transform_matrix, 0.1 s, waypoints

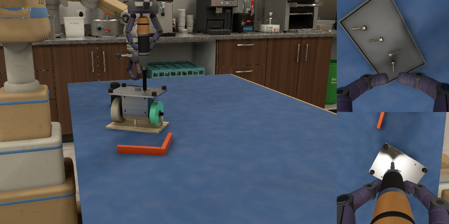R 404 -358 1029, 0 1 -100, -99 13 0, 29, tips 0 -23 146, 0 23 146. L 491 260 802, 1 0 -100, -26 96 0, 12, tips 0 14 130, 0 -14 131. Base. Camera 157 -1473 1139, 27 92 -27, 96 -28 0
right matrix: -0.127 -0.992 -0.003 0.404 -0.992 0.127 0.008 -0.358 -0.007 0.004 -1.000 1.029; gripper: 0.029; thumb: 0.000 -0.023 0.146; index: 0.000 0.023 0.146
left matrix: -0.965 -0.262 0.006 0.491 -0.262 0.965 0.001 0.260 -0.007 0.000 -1.000 0.802; gripper: 0.012; thumb: 0.000 0.014 0.130; index: 0.000 -0.014 0.131
base: 0.000 0.000 0.000

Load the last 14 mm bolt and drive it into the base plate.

right matrix: -0.129 -0.992 -0.003 0.404 -0.992 0.129 -0.003 -0.359 0.003 0.002 -1.000 1.029; gripper: 0.015; thumb: 0.000 0.002 0.135; index: 0.000 -0.012 0.129
left matrix: -0.965 -0.264 0.005 0.491 -0.264 0.965 -0.001 0.261 -0.005 -0.002 -1.000 0.801; index: 0.000 -0.015 0.130
